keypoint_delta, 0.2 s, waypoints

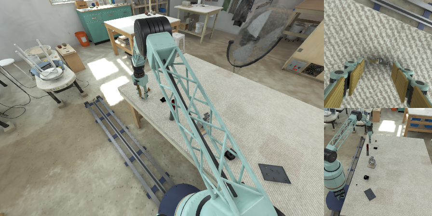R -189 788 820, 0 100 0, -85 0 53, 62. Base. Head 12 50. Camera 820, 0 77 64, 100 0 0

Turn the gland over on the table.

R500503501 B500500500
